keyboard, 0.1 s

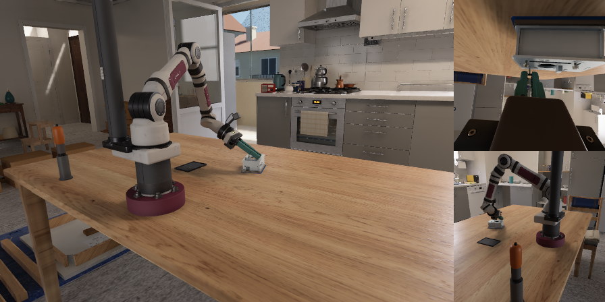R 107 306 1110, 77 53 -36, 43 0 90, 6. Camera 372, -1 25 97, 100 3 0

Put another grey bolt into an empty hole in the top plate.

> x6
